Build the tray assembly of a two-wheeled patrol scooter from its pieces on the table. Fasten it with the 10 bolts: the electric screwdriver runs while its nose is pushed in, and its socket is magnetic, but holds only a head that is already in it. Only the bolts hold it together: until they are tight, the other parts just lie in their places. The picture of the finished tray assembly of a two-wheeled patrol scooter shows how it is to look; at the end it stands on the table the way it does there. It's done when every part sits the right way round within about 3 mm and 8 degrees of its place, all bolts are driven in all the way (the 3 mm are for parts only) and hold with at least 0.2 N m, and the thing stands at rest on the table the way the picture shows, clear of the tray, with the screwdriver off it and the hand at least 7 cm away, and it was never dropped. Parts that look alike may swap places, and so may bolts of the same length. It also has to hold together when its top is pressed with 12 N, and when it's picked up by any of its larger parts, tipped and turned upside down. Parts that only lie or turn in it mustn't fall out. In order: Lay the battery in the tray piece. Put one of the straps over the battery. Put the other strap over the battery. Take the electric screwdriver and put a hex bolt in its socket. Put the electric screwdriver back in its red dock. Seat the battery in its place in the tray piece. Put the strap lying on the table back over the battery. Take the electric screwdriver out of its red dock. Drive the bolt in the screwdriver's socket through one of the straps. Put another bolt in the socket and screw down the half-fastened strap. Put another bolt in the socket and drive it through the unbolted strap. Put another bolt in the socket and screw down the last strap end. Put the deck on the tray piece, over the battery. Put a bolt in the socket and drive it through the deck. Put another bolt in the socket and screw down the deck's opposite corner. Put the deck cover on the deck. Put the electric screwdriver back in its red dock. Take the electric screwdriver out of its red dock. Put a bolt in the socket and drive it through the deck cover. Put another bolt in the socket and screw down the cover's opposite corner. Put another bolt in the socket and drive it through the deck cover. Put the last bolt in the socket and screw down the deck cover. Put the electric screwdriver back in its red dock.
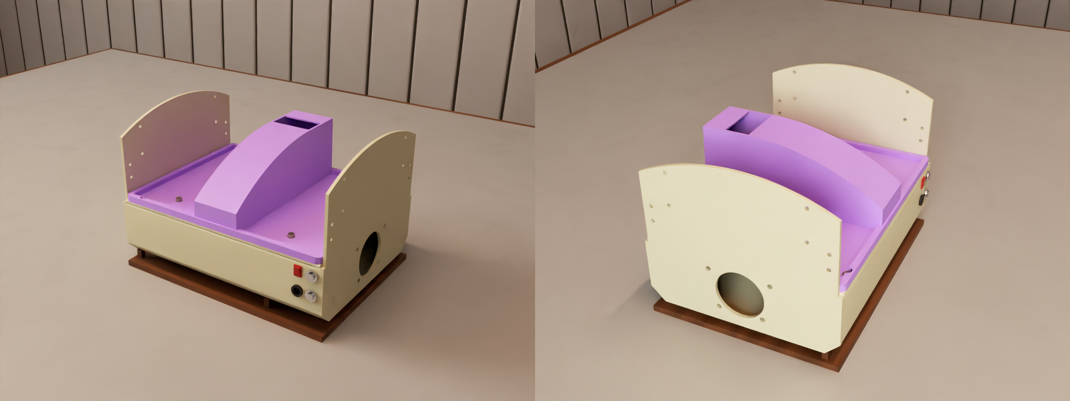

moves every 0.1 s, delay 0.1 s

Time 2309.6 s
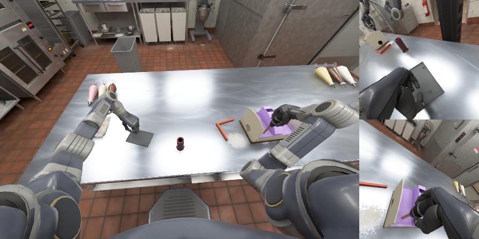C554 R620623335501600503525497597026t508528623i525568624m508571624r490543556l478541551e575627274 L427664343491598484405496532003t518466607i518440608m506456574r490460566l479461559e410601289

R501506498t515529489
hold
Rt506529488
Rt502529489i497485496m499486495
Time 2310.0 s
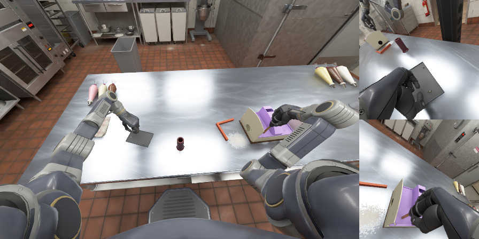C554 R620623335501600503526497596027t519527623i523570625m507569623r490543556l478541551e575627274 L427664343491598484405496532003t518466607i518440608m506456574r490460566l479461559e410601289

R499507499
Ri498485496
R500507498t501529489
hold
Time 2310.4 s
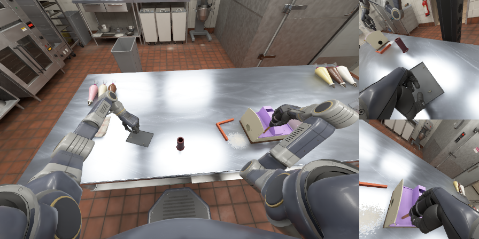C554 R620623335501600503526497596027t519527623i523570625m506568623r490543556l478541551e575627274 L428664343491598484405496532003t518466607i518440608m506456574r490460566l479461559e410601289

Rt500529489
hold
hold
Re492502502
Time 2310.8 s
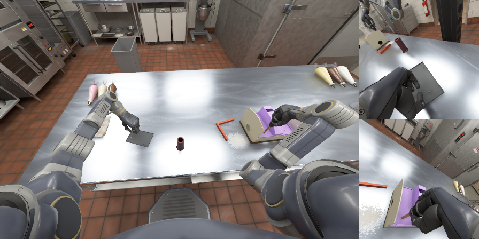C554 R620623335501600503526497596027t518527623i523570625m506569623r490543556l478541551e575627274 L428664343491598484405496532003t518466607i518440608m506456574r490460566l479461559e410601289

Rt500529489
hold
hold
Rt500529489
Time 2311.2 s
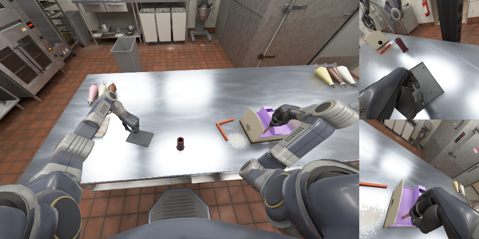C554 R620623335501600503526497596027t518527623i523570625m506569623r490543556l478541551e575627274 L428664343491598484405496532003t518466607i518440608m506456574r490460566l479461559e410601289

hold
hold
Rt500529489
hold
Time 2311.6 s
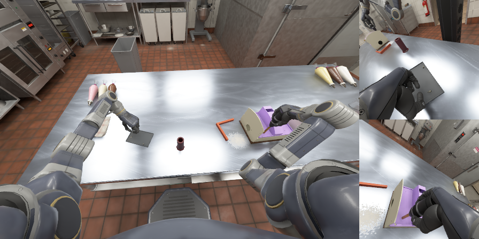C554 R620623335501600503526497596027t517527623i523570625m506569624r490543556l478541551e575627274 L428664343491598484405496532003t518466607i518440608m506456574r490460566l479461559e410601289

Rt499529489
hold
hold
hold
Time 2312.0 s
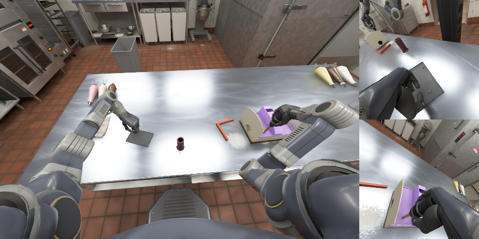C554 R620623335501600503526497596027t516527623i523570625m506569624r490543556l478541551e575627274 L428664343491598484405496532003t518466607i518440608m506456574r490460566l479461559e410601289

hold
hold
hold
hold
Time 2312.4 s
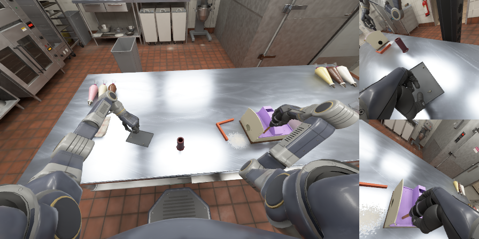C554 R620623335501600503526497596027t516527623i523570625m506569624r490543556l478541551e575627274 L428664343491598484405496532003t518466607i518440608m506456574r490460566l479461559e410601289

hold
hold
hold
hold
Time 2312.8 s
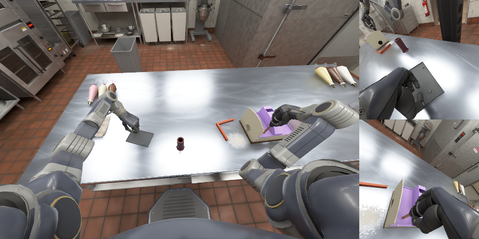C554 R620623335501600503526497596027t516527623i523570625m506569624r490543556l478541551e575627274 L428664343491598484405496532003t518466607i518440608m506456574r490460566l479461559e410601289

hold
hold
Rm501486495
hold
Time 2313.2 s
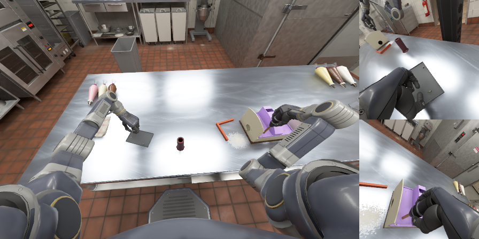C554 R620623335501600503526497596027t516527623i523570625m506569624r490543556l478541551e575627274 L428664343491598484405496532003t518466607i518440608m506456574r490460566l479461559e410601289

hold
hold
hold
hold
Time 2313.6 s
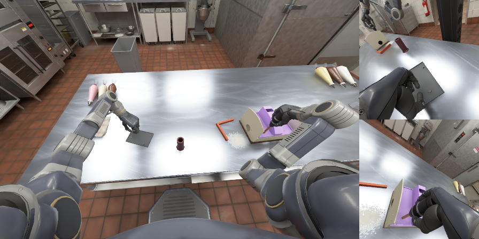C554 R620623335501600503526497596027t515527623i523570625m507569624r490543556l478541551e575627274 L428664343491598484405496532003t518466607i518440608m506456574r490460566l479461559e410601289

hold
hold
hold
hold
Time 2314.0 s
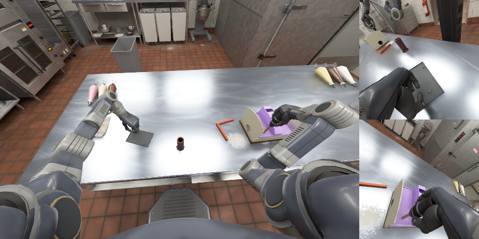C554 R620623335501600503526497596027t515527623i523570625m507569624r490543556l478541551e574627274 L428664343491598484405496532003t518466607i518440608m506456574r490460566l479461559e410601289

hold
hold
hold
hold
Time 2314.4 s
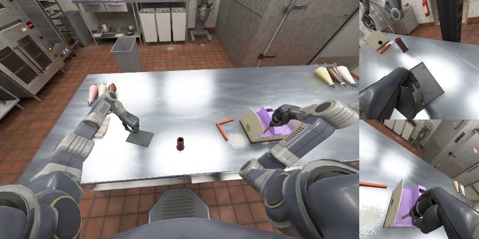C554 R620623335501600503526497596027t515527623i523570625m507569624r490543556l478541551e574627274 L428664343491598484405496532003t518466607i518440608m506456574r490460566l479461559e410601289

hold
hold
hold
hold
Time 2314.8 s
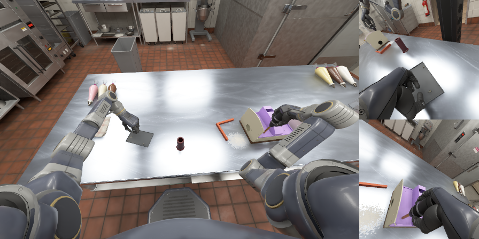C554 R620623335501600503526497596027t515527623i523570625m507569624r490543556l478541551e574627274 L428664343491598484405496532003t518466607i518440608m506456574r490460566l479461559e410601289

Rt502529489
hold
hold
hold
